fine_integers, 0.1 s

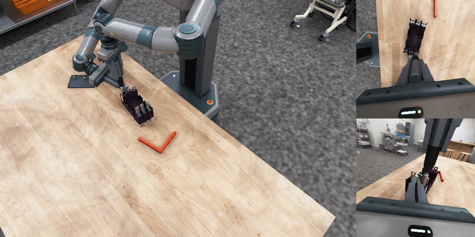R 566 134 103, -36 89 -29, 93 37 0, 5. L 590 146 220, 0 2 -100, 97 26 0, 29. Base. Camera 1005 968 1083, -41 -42 -81, -72 70 0
56610,13388,10325,-10905,-16176,-8104,487,59014,14563,22021,-19061,-24856,-188,2927,0,0,0

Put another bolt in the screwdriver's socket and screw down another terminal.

56631,13359,10127,-10953,-16202,-8061,0,58843,14345,21917,-19097,-24891,-32,17,-2,14,1
